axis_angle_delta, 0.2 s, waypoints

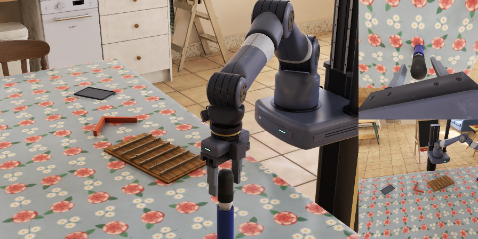R 571 403 170, 1 -1 -100, -95 -31 -1, 66. Base. Camera 1099 1287 773, -39 -83 -40, -90 44 -3

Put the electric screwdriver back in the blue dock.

position: 0.0 0.0 3.6; rotation: -0.68 0.73 0.11 0.1; gripper: 6.7
base: 0.0 0.0 0.0
